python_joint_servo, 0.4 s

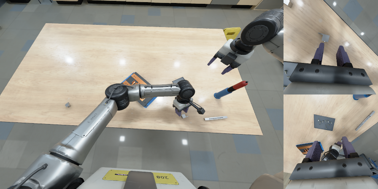R joints 101 58 -93 101 97 -95 84, 520 -341 279, 0 -1 -100, -66 -75 0, 62. L joints 63 -12 -86 74 90 -83 -66, 343 -234 65, -44 -20 -87, -50 87 5, 38. Torso joints 279. Base. Camera 216 3 642, 36 2 -93, 5 -100 0
right.servo_j([1.761, 1.014, -1.618, 1.755, 1.685, -1.665, 1.461])
right.gripper.move(0.062)
left.servo_j([1.107, -0.218, -1.493, 1.288, 1.566, -1.446, -1.148])
left.gripper.move(0.038)
torso.move(0.279)
base.move(0.000, 0.000, 0.000)

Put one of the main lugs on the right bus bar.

right.servo_j([1.759, 1.015, -1.616, 1.755, 1.690, -1.663, 1.460])
left.servo_j([1.103, -0.284, -1.509, 1.204, 1.579, -1.418, -1.276])
